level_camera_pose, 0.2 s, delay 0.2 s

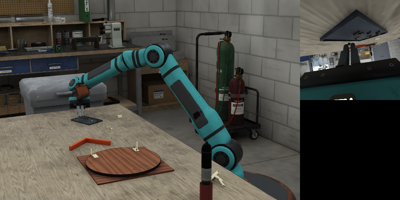R -376 611 2269, 18 54 -82, 98 1 22, 6. Camera 644, 0 23 97, 100 2 0
R406653817518554418598501522006

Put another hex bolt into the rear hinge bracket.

R411638801513564424592520533003
